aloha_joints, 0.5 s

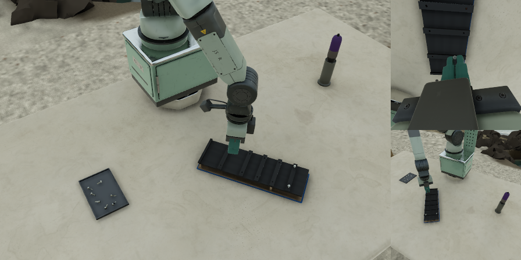R joints 28 49 34 119 -57 32 0, 408 -44 105, -2 -3 -100, 76 -65 0, 6. Camera 944 -500 898, -59 36 -72, 53 85 -1
[0.496, 0.849, 0.592, 2.081, -0.999, 0.551, -0.003, 0.06]

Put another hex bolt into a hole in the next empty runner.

[0.370, 0.912, 0.558, 2.033, -1.111, 0.224, 0.139, 0.00]
